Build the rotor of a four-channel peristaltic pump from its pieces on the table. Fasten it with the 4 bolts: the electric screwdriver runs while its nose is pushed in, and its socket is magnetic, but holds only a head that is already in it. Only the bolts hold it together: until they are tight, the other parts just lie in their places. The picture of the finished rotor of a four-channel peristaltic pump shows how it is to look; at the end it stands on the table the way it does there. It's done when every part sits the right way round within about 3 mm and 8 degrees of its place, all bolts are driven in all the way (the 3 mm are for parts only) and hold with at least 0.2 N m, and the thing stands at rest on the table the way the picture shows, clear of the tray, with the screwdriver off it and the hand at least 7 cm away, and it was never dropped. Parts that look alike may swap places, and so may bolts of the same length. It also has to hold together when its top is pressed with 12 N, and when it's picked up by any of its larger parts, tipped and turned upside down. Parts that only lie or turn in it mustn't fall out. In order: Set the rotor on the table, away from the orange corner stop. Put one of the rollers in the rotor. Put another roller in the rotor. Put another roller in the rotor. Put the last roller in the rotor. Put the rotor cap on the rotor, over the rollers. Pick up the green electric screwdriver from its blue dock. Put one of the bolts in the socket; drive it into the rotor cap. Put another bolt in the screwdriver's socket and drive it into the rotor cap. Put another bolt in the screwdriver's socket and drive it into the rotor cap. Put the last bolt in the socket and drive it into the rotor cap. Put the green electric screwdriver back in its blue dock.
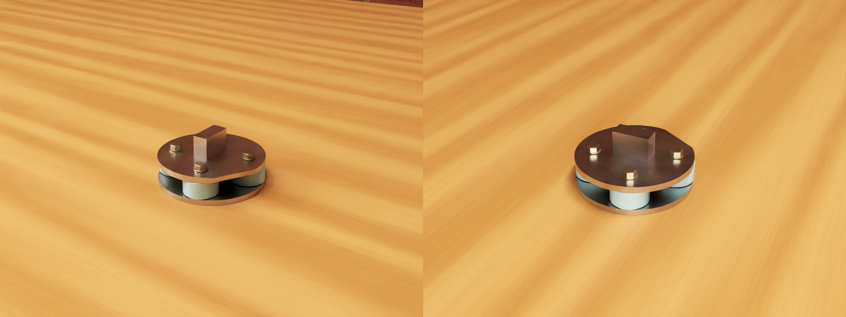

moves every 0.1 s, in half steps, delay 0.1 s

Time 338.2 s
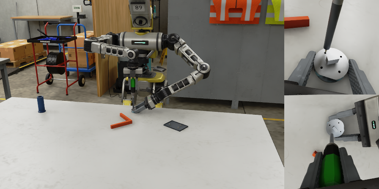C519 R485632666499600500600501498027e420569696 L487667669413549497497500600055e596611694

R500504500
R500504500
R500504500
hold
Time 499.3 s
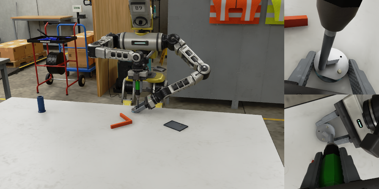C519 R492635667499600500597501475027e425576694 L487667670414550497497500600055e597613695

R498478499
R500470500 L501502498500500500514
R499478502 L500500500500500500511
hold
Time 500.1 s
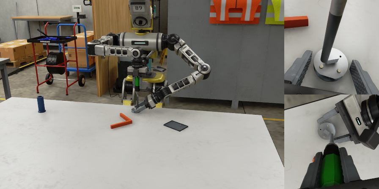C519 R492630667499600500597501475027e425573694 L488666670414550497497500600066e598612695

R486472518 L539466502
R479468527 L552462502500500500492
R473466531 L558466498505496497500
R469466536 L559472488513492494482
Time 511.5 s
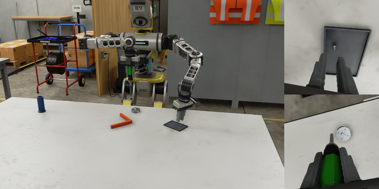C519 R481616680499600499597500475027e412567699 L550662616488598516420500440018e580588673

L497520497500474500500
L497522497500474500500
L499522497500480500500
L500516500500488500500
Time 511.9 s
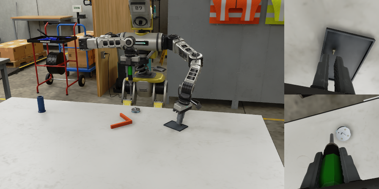C519 R481616680499600499597500475027e412567699 L549666616485598514433500426010e579591673

L498508499500496500503
L500504500
L500504500
L502502501500500500496
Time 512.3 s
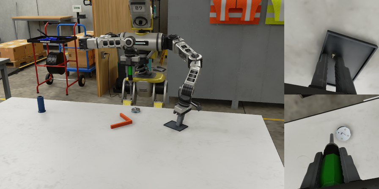C519 R481616680499600499597500475027e412566699 L549668616485598513436500424013e579591673

hold
hold
hold
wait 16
L500502500500500500497
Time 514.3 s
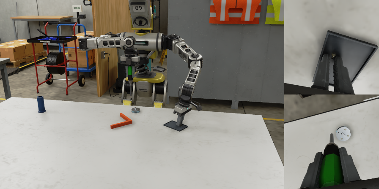C519 R481616680499600499597500475027e412567699 L549668616485598513436500423009e579591673

hold
L500502500500500500497
hold
hold
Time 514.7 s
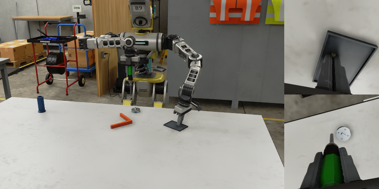C519 R481616680499600499597500475027e412567699 L549668615484598513436500423002e579591673

L500502500500500500504
hold
hold
hold
hold
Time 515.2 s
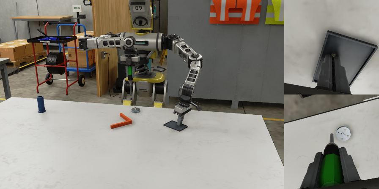C519 R481616680499600499597500475027e412567699 L549668615484598513436500423002e579591673

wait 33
L500498500
L500490500
L497478503497502501500
L494470506497506503500
L489470513495516509500
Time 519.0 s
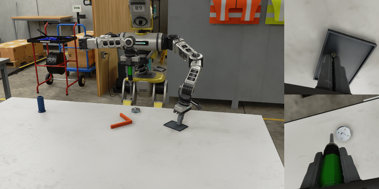C519 R481616680499600500597500475027e412567699 L549665616484598512435499424002e582589674

L481476521491526516500
L471486531487536521500
L464494539483544526500
L461498542481548527500
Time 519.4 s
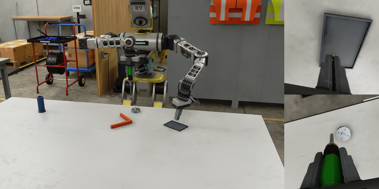C519 R481616680500600500597500475027e412567699 L544661621475596509421485441002e591589679

L461496542481550527500
L459498541478548529500
L461500542474546527500e532504525
L463498543472546527500
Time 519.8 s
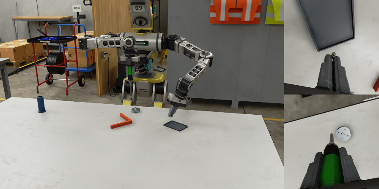C519 R481616680500600500597500475027e412567699 L536660629460592507411463473002e597590683

L461496542470546526500
L461498542469544525500
L461498542469542525500
L463496543465542524500
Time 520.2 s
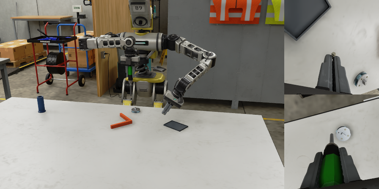C519 R481616680500600500597500475027e412566699 L527660639445583503418445513002e603592688

L463496543463540524500
L464496541461538523500
L461498542458538524500
L461498542458536524500
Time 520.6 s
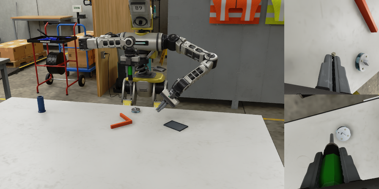C519 R481616680500600500597500475027e412566699 L518659649430572500441442557002e607596695

L463496543457534522500
R501500498 L463496543455532521500
R500500494500502500500 L463494543453530522500
R499502483500504500500 L463494543453528522500
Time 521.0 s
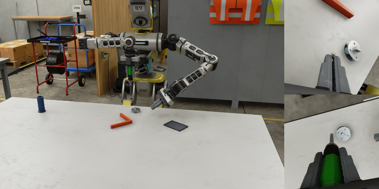C519 R481616679499600499597500475027e412567699 L511658657420560498464456582002e609600699

R500504473500506500500 L464494541451526522500
R504506468500508500500 L460496538453524520500
R507508466500508500500 L459498535458520518500
R513510473500506500500 L458500526470516513500
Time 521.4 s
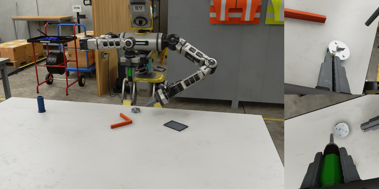C519 R481617674499600500596500471027e413567698 L503657666411546496487484598002e609607704

R518510483498504499500 L455500517480512508500
R520508492 L455502508488506504500
R520508498 L460502501
R517506499 L471502499
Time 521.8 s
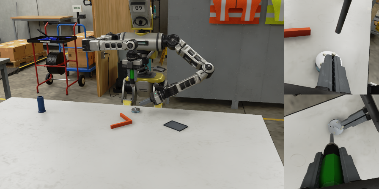C519 R485620670500600499595500468027e418569696 L492658670408538497497501600002e603615704

R511504499 L481502500
R504500501 L492500499
hold
L500500500
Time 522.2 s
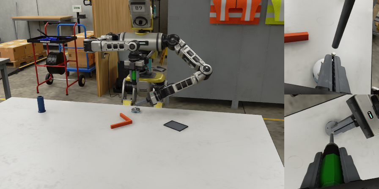C519 R487621670500600499595500468027e419569696 L488658670408538496497501600002e601615702

hold
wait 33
L497498501
L496496501
L494494500
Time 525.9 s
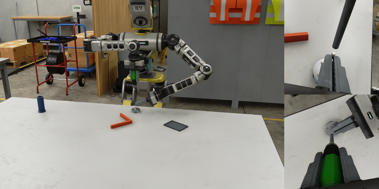C519 R487621670500600499595500468027e419569696 L488657670408538497497501600002e601615702

L496492499
L498492499
L500494500
L500494500
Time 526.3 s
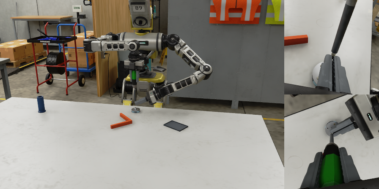C519 R487621670500600499595500468027e419569696 L487656670408538497497501600002e601614701

L500494500
L500494500
hold
hold
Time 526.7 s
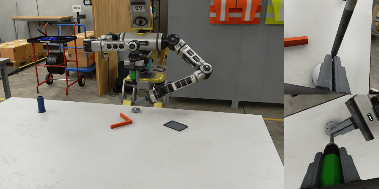C519 R487620670500600499595500468027e419569696 L487655670408538497497501600002e601614700

L500498500500500500500
hold
hold
hold
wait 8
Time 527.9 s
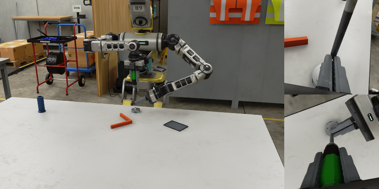C519 R487621670500600499595500468027e419569696 L487655670408538497497501600002e601613700

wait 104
L500500500500500500540
L500500500500500500540
L500500500500500500540
L500500500500500500525
hold
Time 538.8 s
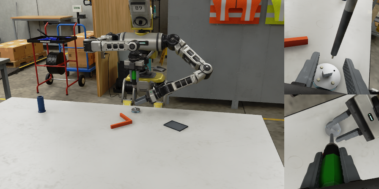C519 R487621670500600499595500468027e419569696 L487655670408538497497501600064e601613700

hold
hold
L500504500501500498500
L500512500499500496500
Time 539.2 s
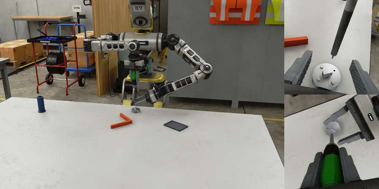C519 R487621670500600499595500468027e419569696 L487655670408539497497501600066e601613700

L498522499501500492500e495492484
R499500502 L498530499501500490500
R498504506 L500536500500500487500
R494510511 L499538502500500487500
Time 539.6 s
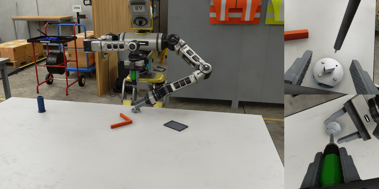C519 R487621671500600499595500468027e419569696 L487661670411546497497501600066e599612697

R494516513 L498530499501500490500
R492520512 L498524499500500494496
R494522511502500501500 L500516500
R496524505 L499508502501500498494
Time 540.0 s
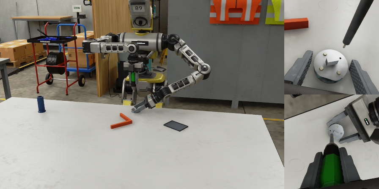C519 R486625673500600499595500468027e417571697 L487666670413550497497501600062e597612695

R499522502 L500502500
R500520500 L500500500
R500514500
R500508500
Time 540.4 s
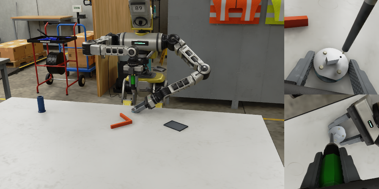C519 R486630673500600500595500468027e417574697 L487667670414550497497501600058e597613695

hold
L500500500500500500503
L500500500500500500460
L500500500500500500460
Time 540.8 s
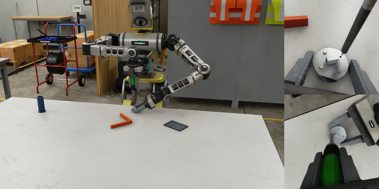C519 R486630673500600500595500468027e417574697 L487667670414550497497501600061e597613695

L500500500500500500460
L500500500500500500490
L500500500500500500490
L500500500500500500490
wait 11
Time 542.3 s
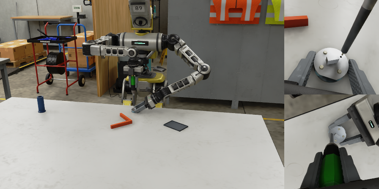C519 R486630673500600500595500468027e417574697 L487667670414550497497501600055e597613695

hold
hold
hold
hold
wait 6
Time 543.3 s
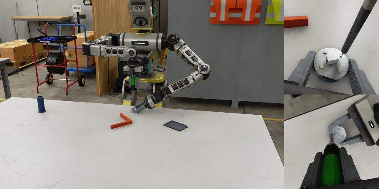C519 R486630673500600500595500468027e417574697 L487667670414550497497501600055e597613695

hold
hold
hold
hold
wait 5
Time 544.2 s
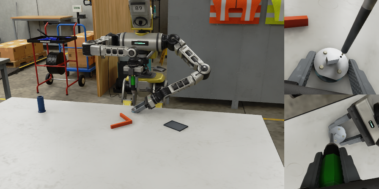C519 R486630673500600500595500468027e417574697 L487667670414550497497501600055e597613695

hold
hold
hold
hold
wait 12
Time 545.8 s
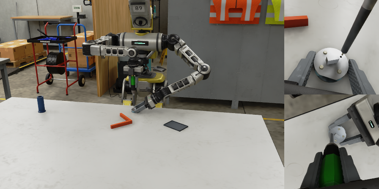C519 R486630673500600500595500468027e417574697 L487667670414550497497501600055e597613695

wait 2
R500500500
R500502500
R498504499
R498504499
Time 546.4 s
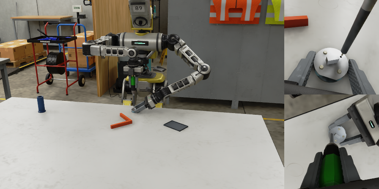C519 R486631673500600500595500468027e417574697 L487667670414550497497501600055e597613695

R500504500
R500506500
R500506500
R499504502
